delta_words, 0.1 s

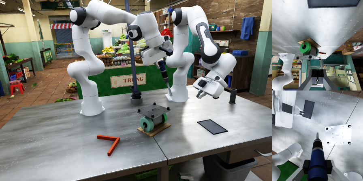R 133 163 951, 31 95 7, -79 30 -53, 31. L 346 352 928, -67 72 -18, 25 -1 -97, 3. Camera 541, -1 31 95, 100 5 0

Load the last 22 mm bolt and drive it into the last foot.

R right 20 near 28 tipaway 2 tipright 9 close 31 L right 0 tipaway 0 close 3
